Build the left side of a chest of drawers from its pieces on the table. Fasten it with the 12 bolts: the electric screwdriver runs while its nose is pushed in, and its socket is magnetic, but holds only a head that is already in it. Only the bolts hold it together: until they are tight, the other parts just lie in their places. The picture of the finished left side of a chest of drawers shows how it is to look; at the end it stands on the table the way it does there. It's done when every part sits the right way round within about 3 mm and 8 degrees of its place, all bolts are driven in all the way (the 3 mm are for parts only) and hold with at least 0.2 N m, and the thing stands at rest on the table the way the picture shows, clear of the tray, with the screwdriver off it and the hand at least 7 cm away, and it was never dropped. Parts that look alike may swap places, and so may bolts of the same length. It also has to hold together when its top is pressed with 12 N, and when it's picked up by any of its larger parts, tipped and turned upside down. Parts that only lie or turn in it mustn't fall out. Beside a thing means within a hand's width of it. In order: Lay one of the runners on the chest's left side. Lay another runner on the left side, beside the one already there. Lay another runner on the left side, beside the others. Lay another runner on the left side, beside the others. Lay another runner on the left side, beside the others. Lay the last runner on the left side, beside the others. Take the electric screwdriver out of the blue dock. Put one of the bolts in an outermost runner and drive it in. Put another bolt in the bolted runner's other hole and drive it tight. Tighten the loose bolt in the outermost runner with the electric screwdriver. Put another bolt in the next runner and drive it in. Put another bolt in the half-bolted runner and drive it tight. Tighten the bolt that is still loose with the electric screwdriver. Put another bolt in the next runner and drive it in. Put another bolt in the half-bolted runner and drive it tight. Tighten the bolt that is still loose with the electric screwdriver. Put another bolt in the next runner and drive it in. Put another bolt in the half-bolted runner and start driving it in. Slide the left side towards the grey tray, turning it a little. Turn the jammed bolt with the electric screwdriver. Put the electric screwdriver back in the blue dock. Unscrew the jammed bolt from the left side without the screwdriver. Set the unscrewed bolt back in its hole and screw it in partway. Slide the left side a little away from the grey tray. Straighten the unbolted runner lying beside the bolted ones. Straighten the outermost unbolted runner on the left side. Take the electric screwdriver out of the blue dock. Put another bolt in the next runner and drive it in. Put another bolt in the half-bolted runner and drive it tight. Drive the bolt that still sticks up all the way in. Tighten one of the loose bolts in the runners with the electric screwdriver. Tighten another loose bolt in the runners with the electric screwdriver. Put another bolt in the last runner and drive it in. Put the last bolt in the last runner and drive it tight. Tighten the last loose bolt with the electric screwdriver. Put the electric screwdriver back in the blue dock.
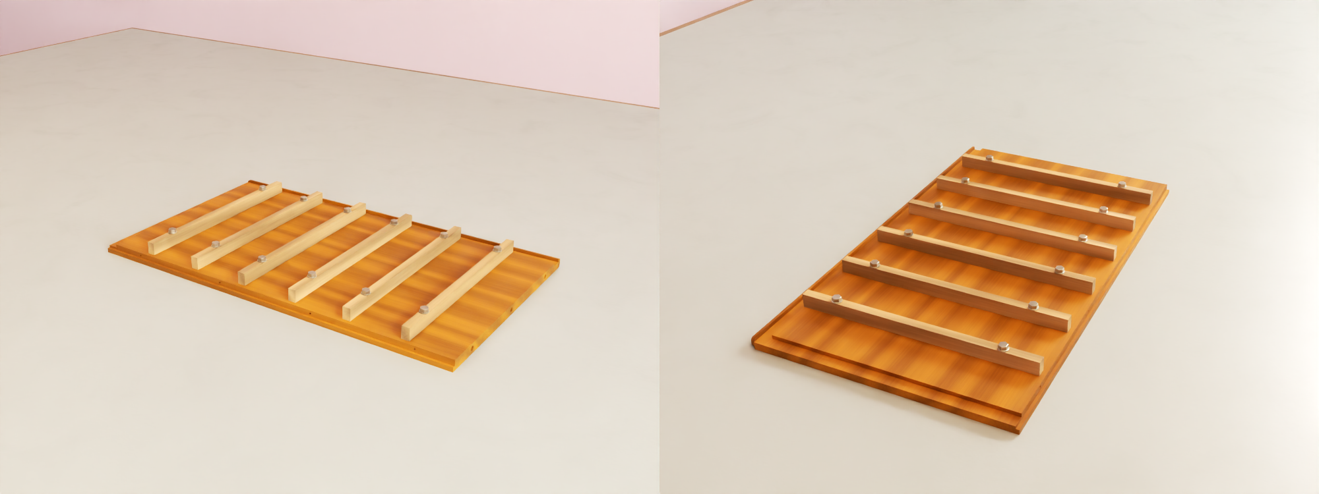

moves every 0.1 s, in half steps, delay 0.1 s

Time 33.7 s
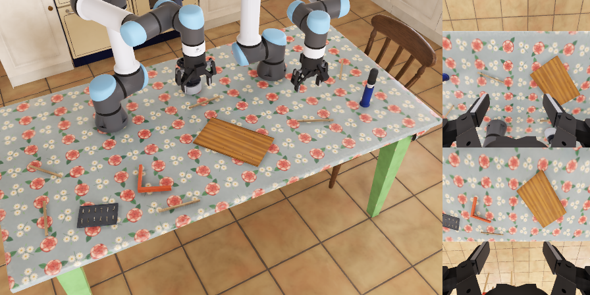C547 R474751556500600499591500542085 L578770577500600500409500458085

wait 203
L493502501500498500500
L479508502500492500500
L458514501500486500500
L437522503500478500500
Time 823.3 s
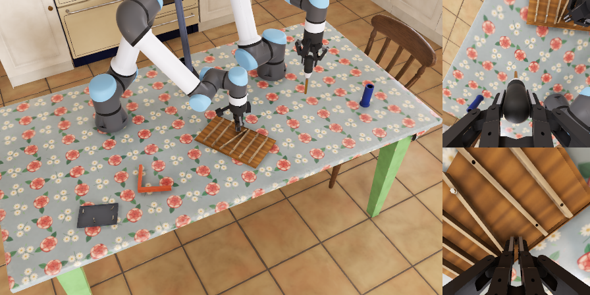C547 R513840596501600500479500598006 L585770617501600498411501545035

hold
hold
hold
hold
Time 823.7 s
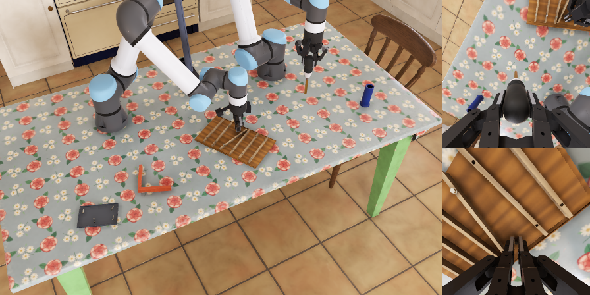C547 R513840596501600500479500598006 L585770617501600498411501545035

hold
hold
hold
hold
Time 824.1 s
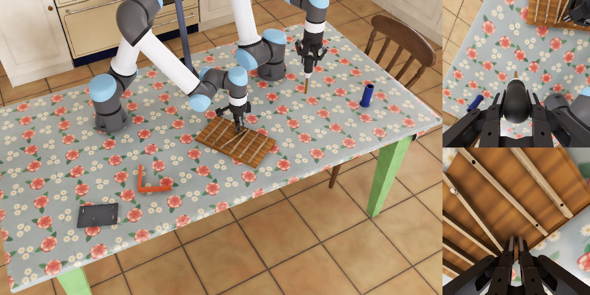C547 R513840596501600500479500598006 L585770617501600498411501545035

hold
hold
hold
hold
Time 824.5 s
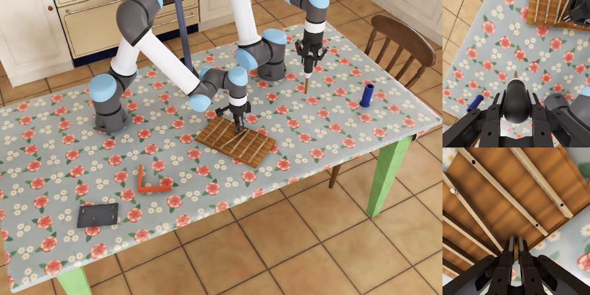C547 R513840596501600500479500598006 L585770617501600498411501545035

hold
hold
hold
hold
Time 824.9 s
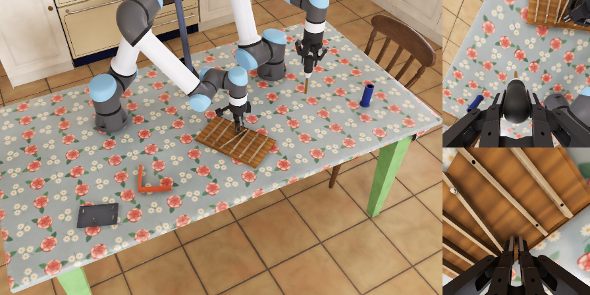C547 R513840596501600500479500598006 L585770617501600498411501545035

hold
hold
hold
hold
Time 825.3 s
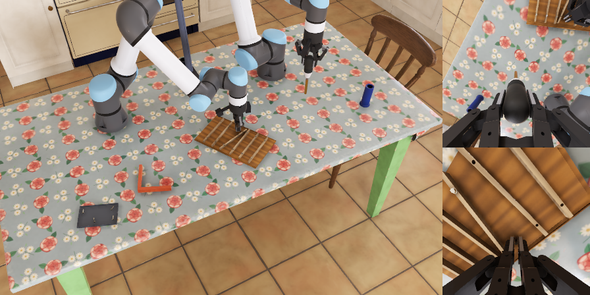C547 R513840596501600500479500598006 L585770617501600498411501545035

hold
hold
hold
hold
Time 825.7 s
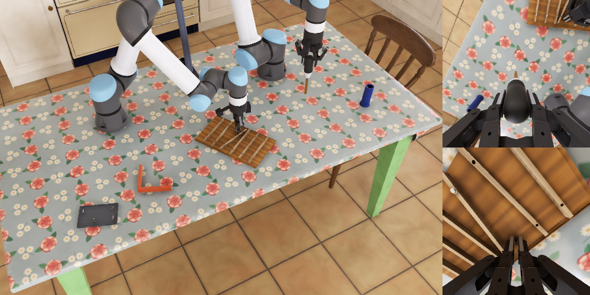C547 R513840596501600500479500598006 L585770617501600498411501545035

hold
hold
hold
hold
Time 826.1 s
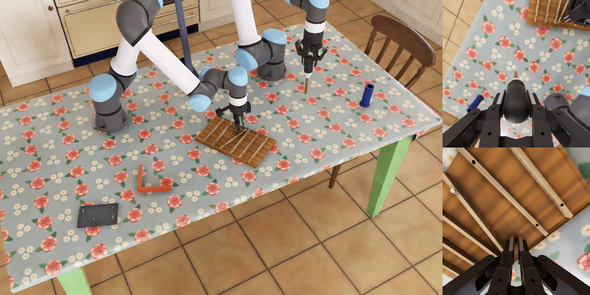C547 R513840596501600500479500598006 L585770617501600498411501545035

hold
hold
hold
hold
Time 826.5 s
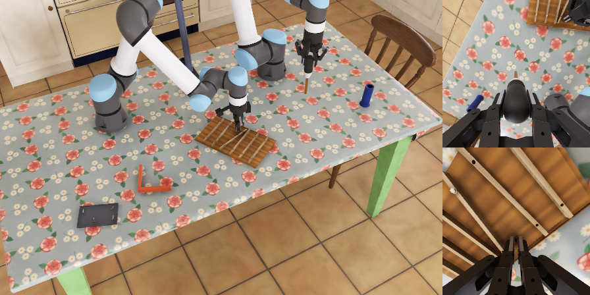C547 R513840596501600500479500598006 L585770617501600498411501545035

hold
hold
hold
hold
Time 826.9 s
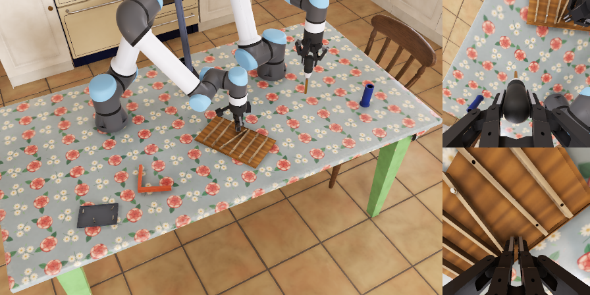C547 R513840596501600500479500598006 L585770617501600498411501545035

hold
hold
hold
hold
